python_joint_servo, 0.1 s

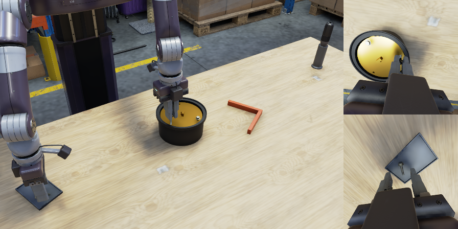R joints 22 95 3 45 1 37 81, 526 -371 799, -1 1 -100, -97 24 1, 46. L joints -17 78 -2 78 -3 25 17, 512 52 876, 2 2 -100, -5 -100 -2, 9. Torso joints 870. Base. Camera 1209 -379 1517, -67 41 -62, 53 85 0
right.servo_j([0.381, 1.666, 0.049, 0.785, 0.016, 0.639, 1.422])
right.gripper.move(0.046)
left.servo_j([-0.303, 1.370, -0.043, 1.364, -0.044, 0.443, 0.297])
left.gripper.move(0.009)
torso.move(0.870)
base.move(0.000, 0.000, 0.000)

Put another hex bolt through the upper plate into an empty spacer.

left.servo_j([-0.305, 1.375, -0.040, 1.360, -0.045, 0.440, 0.243])
left.gripper.move(0.000)
